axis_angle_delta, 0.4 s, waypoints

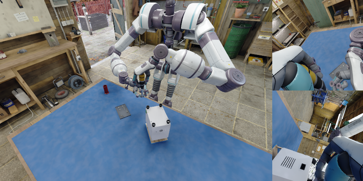R 514 69 197, 68 71 -19, -70 70 12, 0, tips 25 50 133, 28 67 135, 9 56 79. L 511 65 322, -1 0 -100, -76 65 1, 27, tips 22 -32 153, 33 -78 154, 9 -81 154. Base. Camera 1087 481 843, -60 -49 -64, -60 80 -5

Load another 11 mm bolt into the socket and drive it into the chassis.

right position: 0.1 0.0 -0.2; gripper: 0.1; thumb: -0.1 0.3 -0.1; index: 0.0 -0.3 -0.2; middle: 0.0 0.0 0.0
left position: 0.0 -0.1 0.1; rotation: 0.89 -0.45 0.05 0.2; gripper: 1.1; thumb: 0.3 -3.2 -1.1; index: -0.3 1.5 -0.5; middle: -0.1 1.8 -0.8
base: 0.0 0.0 0.0
